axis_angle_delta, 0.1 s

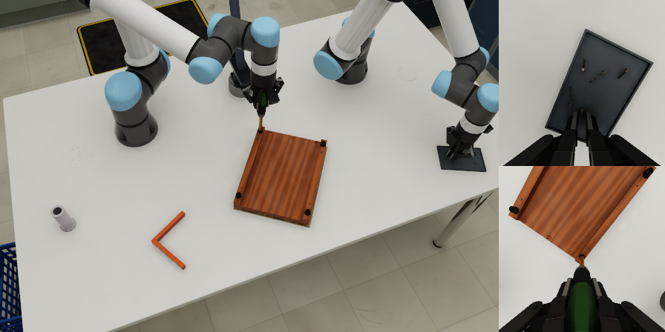R 254 -24 200, -2 -1 -100, 1 -100 1, 28. L 554 553 29, 0 0 -100, 100 -1 0, 10. Camera 1102 -385 1228, -52 19 -83, 35 94 0

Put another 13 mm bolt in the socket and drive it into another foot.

right position: 0.0 -0.1 -0.5; rotation: 0.62 -0.78 -0.09 0.4; gripper: 0.0
left position: 0.0 0.0 -0.1; gripper: 0.0
